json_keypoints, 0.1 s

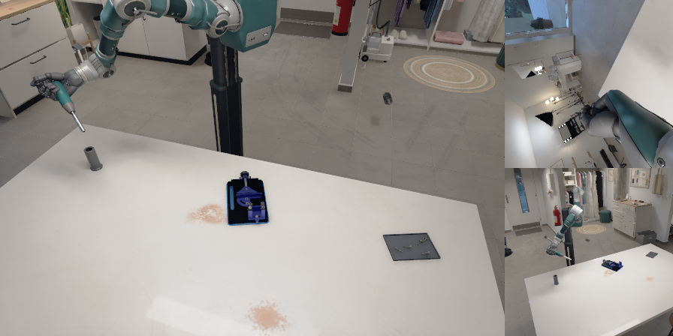R -101 -765 402, 26 -89 38, -44 -46 -77, 0, tips 35 65 102, 21 41 64, 5 37 68, -9 30 66, -21 28 65. Base. Camera 1049 -904 886, -55 51 -66, 68 73 0
{"arm": {"points": [-133.1, -658.8, 356.6, -96.9, -760.4, 410.1, -105.7, -769.7, 394.7], "thumb": [34.5, 64.7, 102.3], "index": [21.0, 41.3, 63.9], "middle": [5.3, 37.0, 68.1], "ring": [-9.4, 30.2, 66.2], "little": [-21.3, 28.5, 65.2]}, "base": [0.0, 0.0, 0.000]}

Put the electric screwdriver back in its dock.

{"arm": {"points": [-141.3, -656.3, 358.2, -95.0, -757.3, 404.7, -106.1, -766.7, 390.9], "thumb": [34.1, 65.1, 102.0], "index": [20.2, 47.3, 57.9], "middle": [5.4, 42.0, 55.6], "ring": [-10.6, 40.4, 51.2], "little": [-22.1, 40.6, 47.4]}, "base": [0.2, 0.0, 0.000]}
